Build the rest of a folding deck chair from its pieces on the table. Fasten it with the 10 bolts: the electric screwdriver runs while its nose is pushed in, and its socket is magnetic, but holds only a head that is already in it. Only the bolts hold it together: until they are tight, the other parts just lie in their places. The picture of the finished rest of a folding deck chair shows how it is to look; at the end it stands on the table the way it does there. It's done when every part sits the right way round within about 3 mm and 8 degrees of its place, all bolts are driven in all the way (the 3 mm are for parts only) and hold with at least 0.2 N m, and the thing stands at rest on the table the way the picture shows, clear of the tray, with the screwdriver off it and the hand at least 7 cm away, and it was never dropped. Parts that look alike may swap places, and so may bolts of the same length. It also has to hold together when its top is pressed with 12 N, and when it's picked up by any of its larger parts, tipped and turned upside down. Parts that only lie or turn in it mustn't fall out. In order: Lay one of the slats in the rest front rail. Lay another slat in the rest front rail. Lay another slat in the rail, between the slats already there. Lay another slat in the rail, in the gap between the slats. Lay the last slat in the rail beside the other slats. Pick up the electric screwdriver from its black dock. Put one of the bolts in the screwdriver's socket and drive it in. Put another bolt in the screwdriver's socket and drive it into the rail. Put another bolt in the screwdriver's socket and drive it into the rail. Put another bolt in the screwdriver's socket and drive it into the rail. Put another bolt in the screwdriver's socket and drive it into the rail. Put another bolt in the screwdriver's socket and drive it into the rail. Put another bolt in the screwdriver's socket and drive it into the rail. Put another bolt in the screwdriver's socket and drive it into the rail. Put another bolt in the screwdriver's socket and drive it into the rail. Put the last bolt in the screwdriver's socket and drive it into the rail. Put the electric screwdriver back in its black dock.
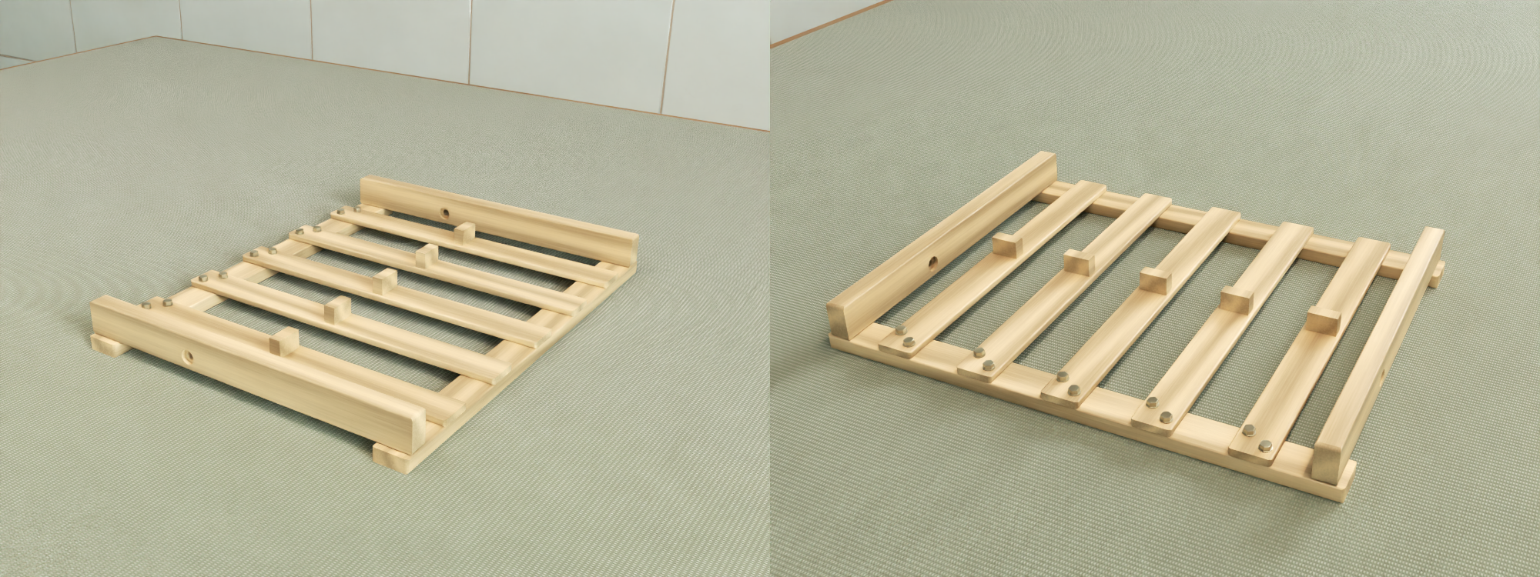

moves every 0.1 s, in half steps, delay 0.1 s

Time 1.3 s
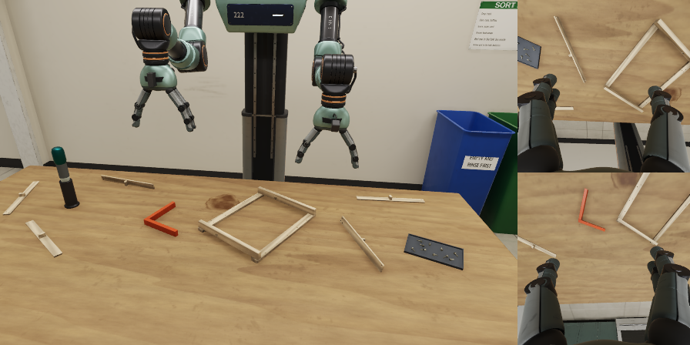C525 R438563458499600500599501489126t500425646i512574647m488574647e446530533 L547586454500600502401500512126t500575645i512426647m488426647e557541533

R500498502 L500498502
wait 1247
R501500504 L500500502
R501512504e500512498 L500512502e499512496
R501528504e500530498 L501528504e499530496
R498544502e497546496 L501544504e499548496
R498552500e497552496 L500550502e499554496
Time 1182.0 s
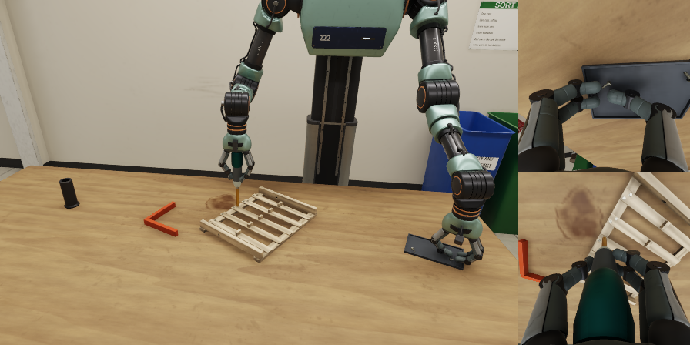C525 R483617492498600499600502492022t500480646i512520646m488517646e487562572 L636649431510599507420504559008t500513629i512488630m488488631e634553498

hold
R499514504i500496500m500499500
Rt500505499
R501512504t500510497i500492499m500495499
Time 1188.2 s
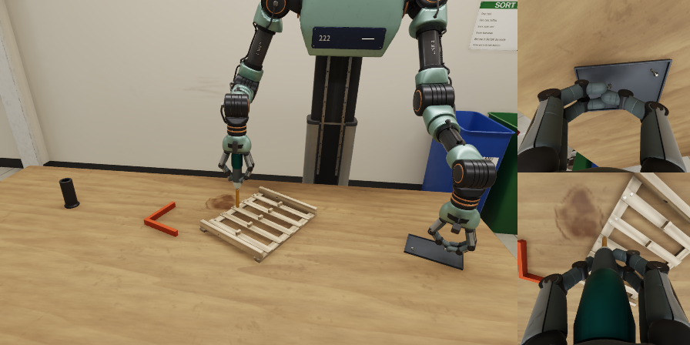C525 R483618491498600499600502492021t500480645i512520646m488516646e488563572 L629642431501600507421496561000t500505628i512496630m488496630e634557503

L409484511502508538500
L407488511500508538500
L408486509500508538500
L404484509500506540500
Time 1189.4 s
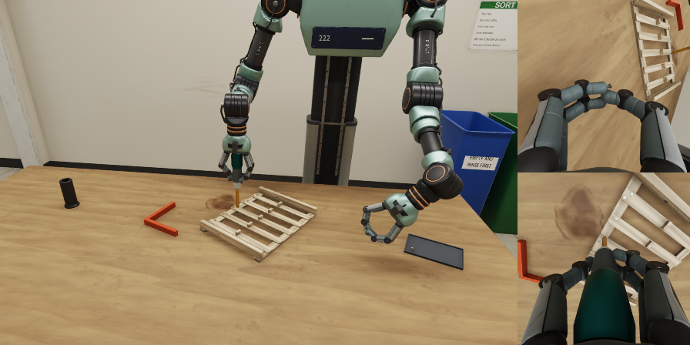C525 R483618491498600499600502492021t500480645i512520646m488516646e488563572 L574634437433573511454447571000t500505628i512496630m488496630e625556503

hold
hold
hold
hold
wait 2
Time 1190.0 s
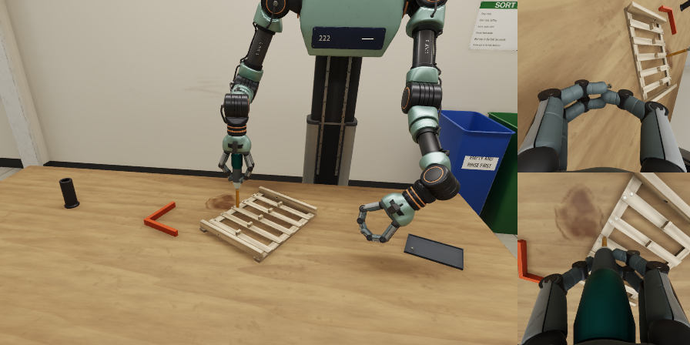C525 R483618491498600499600502492021t500480645i512520646m488516646e488563572 L572633437430571510455446571000t500505628i512496630m488496630e625556503

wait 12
Rt500523491
hold
hold
hold
Rt500523490
hold
hold
hold
hold
hold
hold
hold
hold
hold
Rm500486495
hold
hold
hold
hold
R501510504t500516494i500485495m500490497
Rt500505499i500495499m500497499
Rt500499500i500501500m500501500
Rt500498500i500502500m500502500
Rt500497500i500503500m500503500
Rt500497500i500503500m500504500
Ri500503500
Ri500501500m500504500
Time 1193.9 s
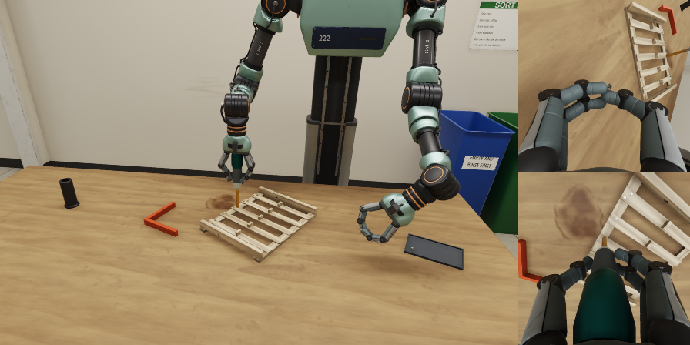C525 R483618491498600499600502492027t500477646i512523646m488519646e488563572 L572633437430571511455446571000t500505628i512496630m488496630e625556503

hold
R499508506504500499500
R499508508506500499500
Rm500501500
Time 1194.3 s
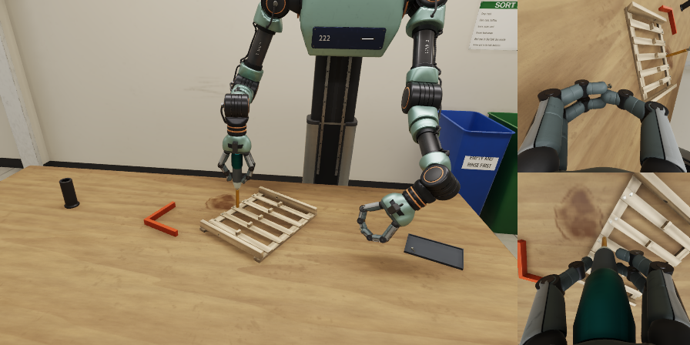C525 R483618492498600499600502492032t500475646i512525646m488523646e488563572 L572633437430571510455446571000t500505628i512496630m488496630e625556503

Rt500506499i500495500m500496500
hold
Rt500505500i500495500
Rt500499500i500495500m500496500
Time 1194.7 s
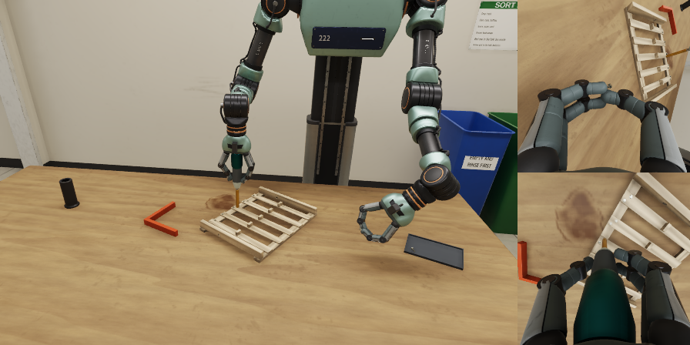C525 R483618492498600501600502492026t500478645i512522647m488521646e488563571 L572633437430571511455446571000t500505628i512496630m488496630e625556503

Rt500499500i500501500m500496500
Rt500506498i500496499m500498499
Rt500516494i500490496m500492497
Rt500524490i500483493m500486494
Rt500524489i500482493m500484494
Rt500523490
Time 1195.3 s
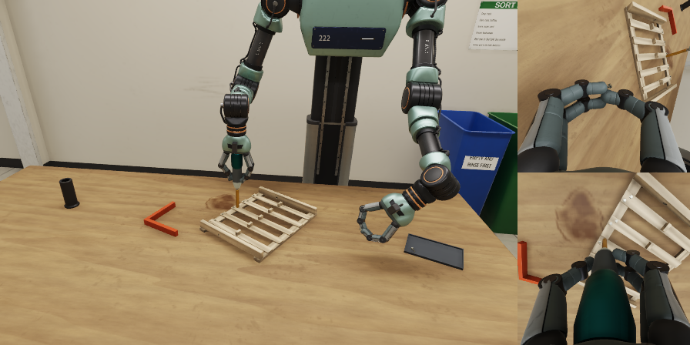C525 R483618492498600501600502492023t500480645i512520646m488519646e488563571 L572633437430571511455446571000t500505628i512496630m488496630e625556503

hold
hold
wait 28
R501504504
R499498504501500496500
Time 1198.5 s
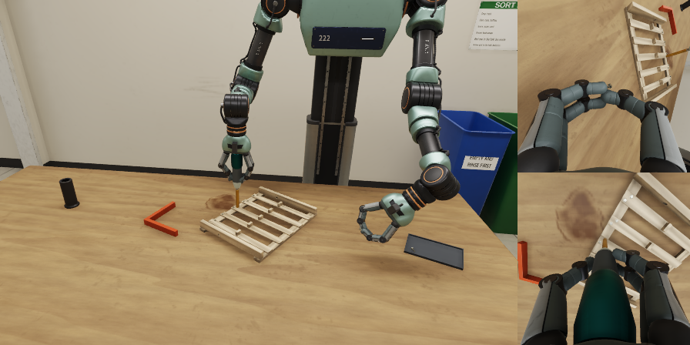C525 R483618492498600501600502492022t500480645i512520646m488518646e488563571 L572633437430571511455446571000t500505628i512496630m488496630e625556503

R491494506500500490500
R477498506498500478500
R467502507499500468500
R461504508498500464500
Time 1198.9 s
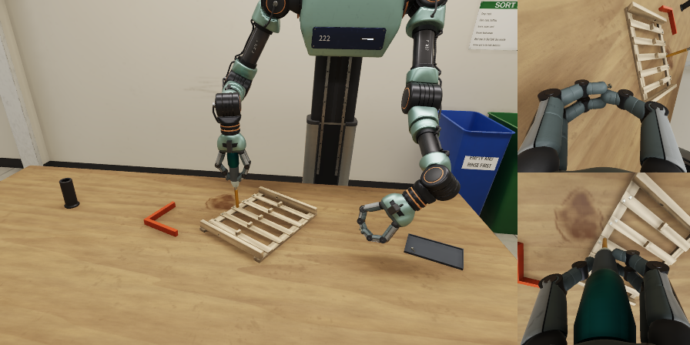C525 R480617492508600500599492493022t500480645i512519646m488518646e480559572 L572633437430571511455446571000t500505628i512496630m488496630e625556503

R461508508498500462500
R463510508498500462500
R463510508498500462500
R467512507497500466500
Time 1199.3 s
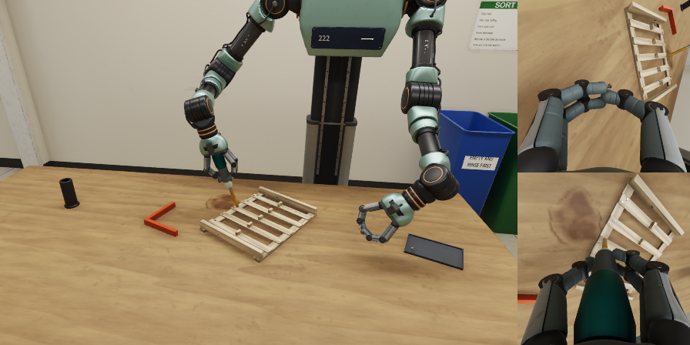C525 R472619493533594498594467493021t500480645i512519646m488518646e465549572 L572633437431571511455446571000t500505628i512496630m488496630e625556503

R473510506497500472500
R483504507499500480500
R491496506500500488500
R497488505501500494500
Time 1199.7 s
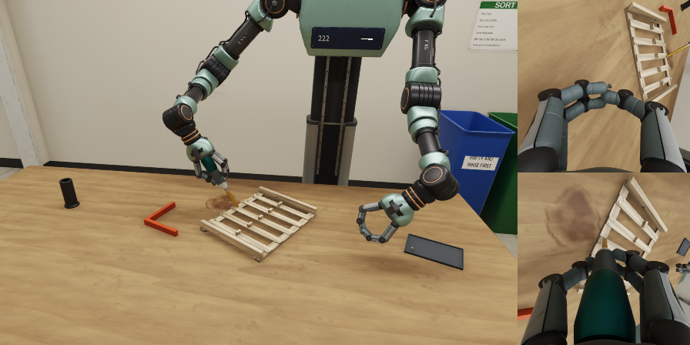C525 R467621494550587496586450493021t500480645i512519646m488518646e460546569 L572633437431571511455446571000t500505628i512496630m488496630e625556503

R500482502
R502482500
R511480494
R526476486500500498500
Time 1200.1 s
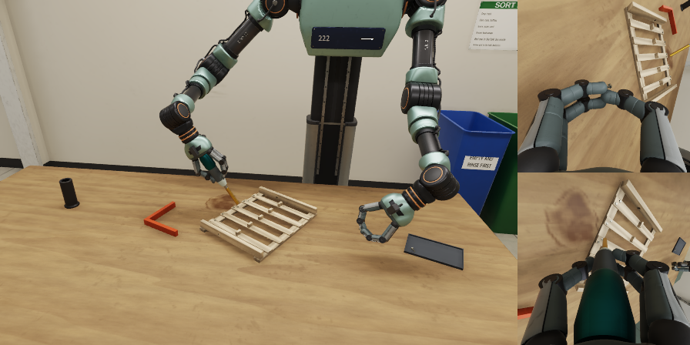C525 R467618494551586497585449493021t500480645i512519646m488518646e459545569 L572633437431571511455446571000t500505628i512496630m488496630e625556503

R542472473
R560468460497500496500
R573468450497500496500
R582470444497500494500
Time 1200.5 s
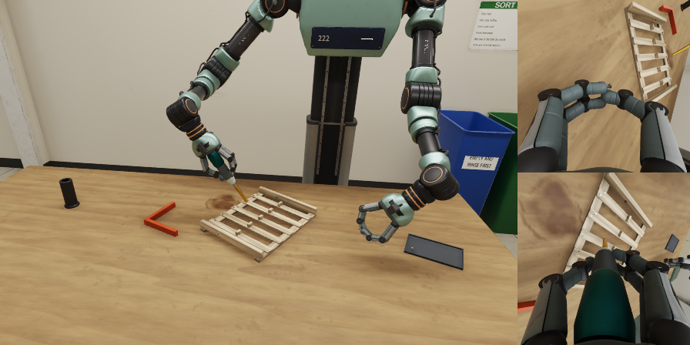C525 R477613487553585496584447494021t500480645i512519646m488518646e462547567 L572633437431571511455446571000t500505628i512496630m488496630e625556503

R586472442497500494500
R586474442497500494500
R584474442
R587472439499502496500
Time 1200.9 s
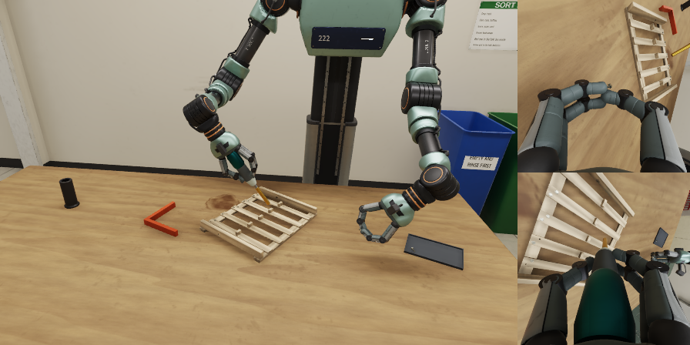C525 R491609476556583494583444494021t500480645i512519646m488518646e472556558 L572633437431571511455446571000t500505628i512496630m488496630e625556503

R588472441497502494500
R590472441497500494500
R586472443497500494500
R586472443
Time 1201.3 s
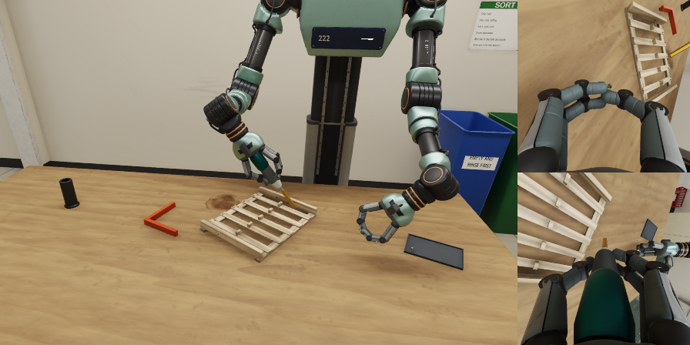C525 R509604463559581493580441494021t500480645i512519646m488518646e488562546 L572633437431571511455446571000t500505628i512496630m488496630e625556503

R586472443497502494500
R585472440
R580474442497500496500
R575474449497500496500
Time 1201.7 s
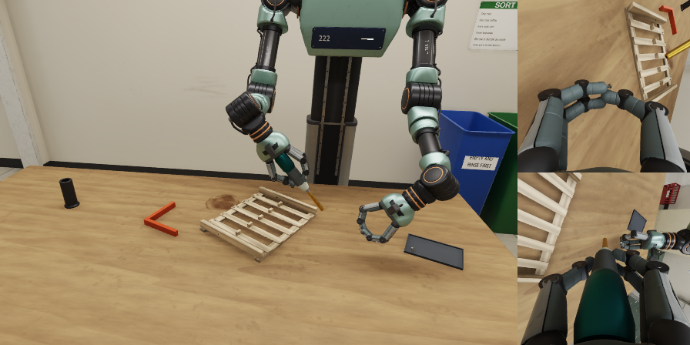C525 R529599449562578492578438495021t500480645i512519646m488518646e503563535 L572633437431571511455446571000t500505628i512496630m488496630e625556503

R561480462499500496500
R541486475
R522490486498500498500
R508494497
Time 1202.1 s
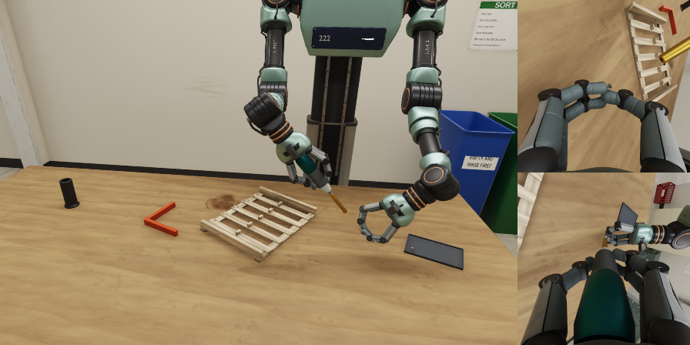C525 R540596442563577492577436495021t500480645i512519646m488518646e513561526 L572633437430571511455446571000t500505628i512496630m488496630e625556503

hold
R500496502
hold
hold
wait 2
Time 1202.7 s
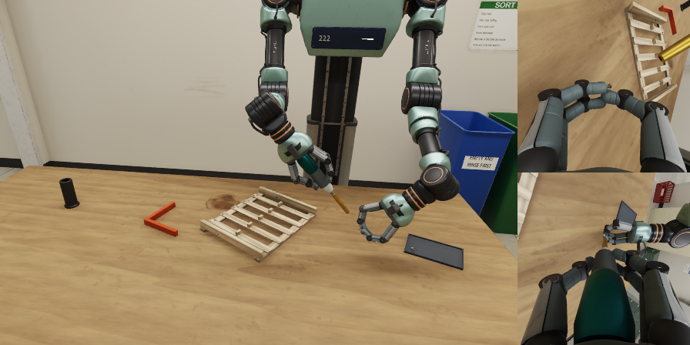C525 R541596441564577491577436496021t500480645i512519646m488518646e514560526 L572633437430571511455446571000t500505628i512496630m488496630e625556503

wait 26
R502500502498496500500
R508504499490488502500 L498496502
R516512497481478505500 L498494502
R521518495471466507500 L496492503
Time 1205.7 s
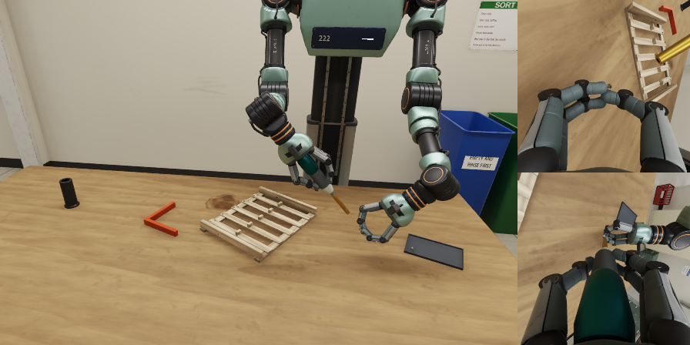C525 R541596441564577491577436498021t500480645i512519646m488518646e514560525 L572633437430571511455446571000t500505628i512496630m488496630e625556503

R525522494467460507500 L497490505
R525522494469464507500 L497490505
R522516496477476506500 L496490503
R514510500488488502500
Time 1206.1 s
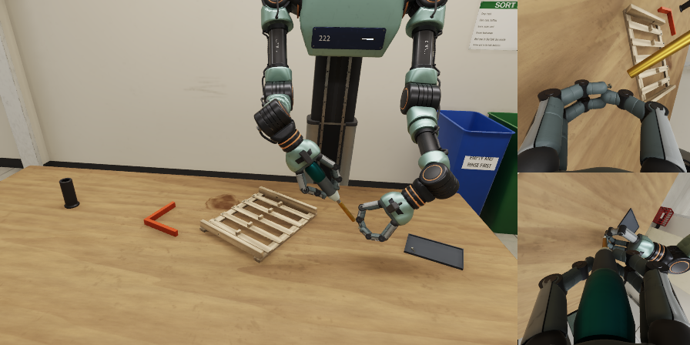C525 R546601439562578491576443532021t500480645i512519646m488518646e518560524 L571632437430571510455446571000t500505628i512496630m488496630e624557504

R506504501496496501500 L497494505
L499494504
hold
hold
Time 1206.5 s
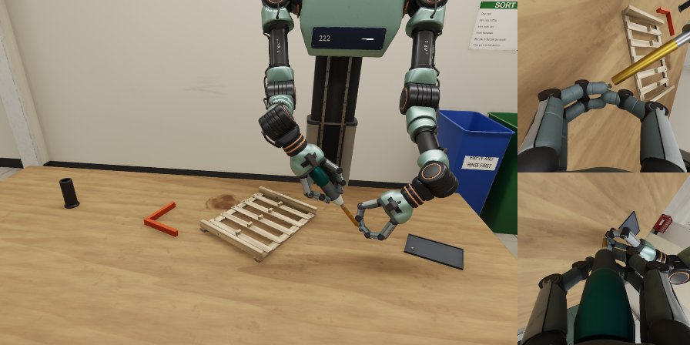C525 R548603439562578490574446539021t500480645i512519646m488518646e519560524 L571631437430571511455446571000t500505628i512496630m488496630e624557505

hold
hold
hold
hold
L500498502
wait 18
Rm500484494
hold
hold
hold
hold
hold
hold
hold
L500496502500498502500
L498496502502492510500
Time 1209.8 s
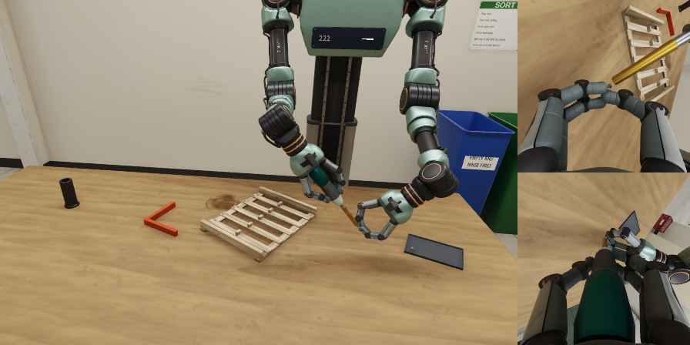C525 R548603439562578490574446539021t500480645i512519646m488518646e519560524 L571631437430571511455446571000t500505628i512496630m488496630e624557505

L498496502502488514500
L498496502502492510500
L496492501
L494492501
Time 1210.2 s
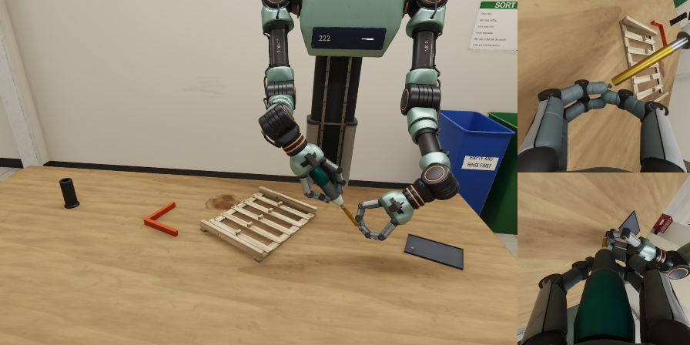C525 R548603439562578490574446539021t500480645i512519646m488518646e519560524 L570631437425566507455442568000t500505628i512496630m488496630e625558506

L494494503
hold
L499494504
hold
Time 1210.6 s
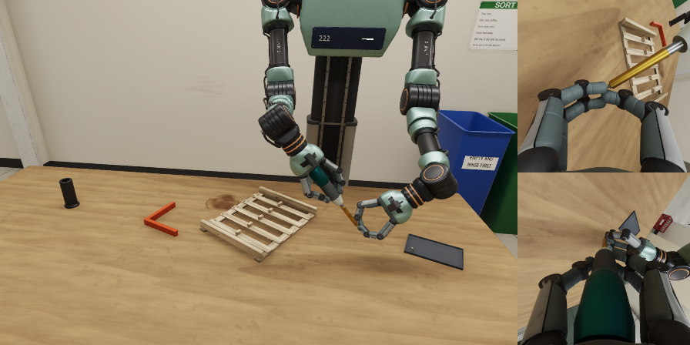C525 R548603439562578490574446539021t500480645i512519646m488518646e519560524 L569630437425566507455442568000t500505628i512496630m488496630e625558506

hold
hold
hold
Rt500522491
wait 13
L500498502
L498498502
Rt500522490
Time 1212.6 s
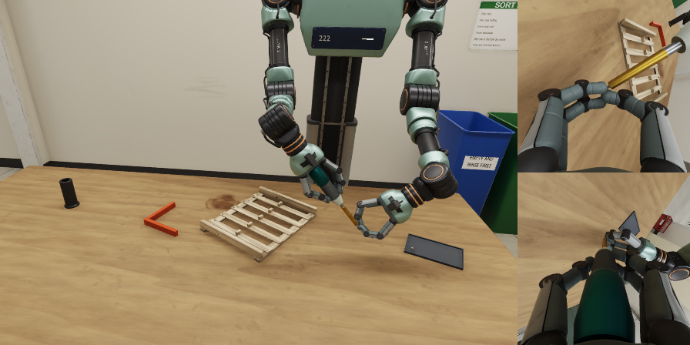C525 R548603439562578490574445539021t500480645i512519646m488518646e519560524 L569630437425566507455442568000t500505628i512496630m488496630e625558506

L499498504
L501496504
hold
L502496502
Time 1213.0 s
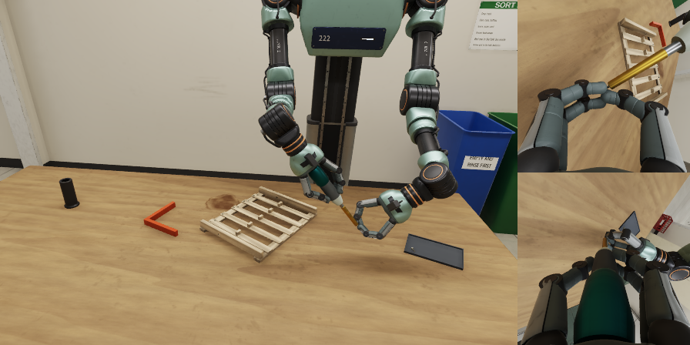C525 R548603439562578490574446539021t500480645i512519646m488518646e519560524 L569630437425566507455442568000t500505628i512496630m488496630e625558506

hold
L500496500
L498498500
hold
L499498504
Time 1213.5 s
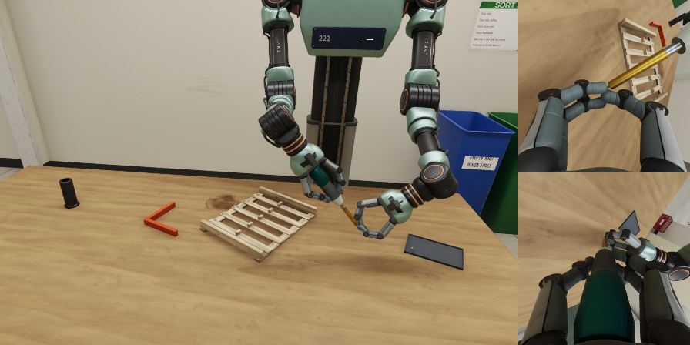C525 R548603439562578490574446539021t500480645i512519646m488518646e519560524 L569630437425566507455442568000t500505628i512496630m488496630e625558506

L499496506
L501496504
L500494502
hold
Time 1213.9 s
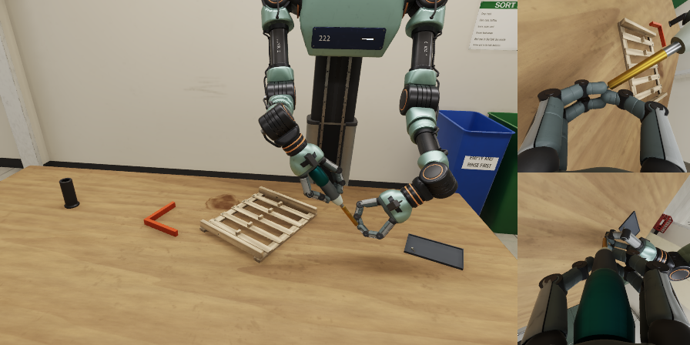C525 R548603439562578490574446539021t500480645i512519646m488518646e519560524 L569630437425566507455442568000t500505628i512496630m488496630e625558506

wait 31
L498498502
Lt500500499i500500499m500500499
Lt500504500i500496500m500496500
L501498504t500508501i500493501m500492501
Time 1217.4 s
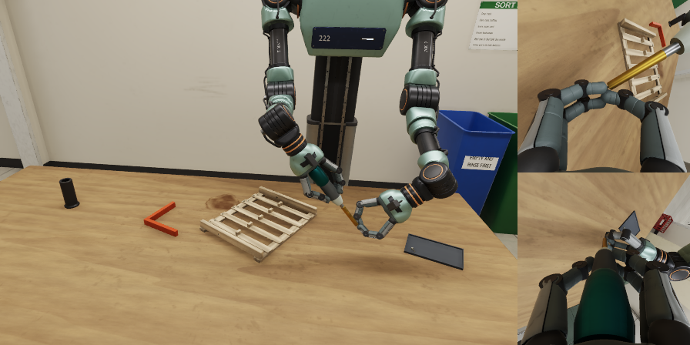C525 R548603439562578490574446539021t500480645i512519646m488518646e519560524 L569630437425566507455442568000t500505628i512496630m488496630e625558506

Lt500508501i500492501m500492501
Lt500507501i500495501
Lt500503500
Lt500500501
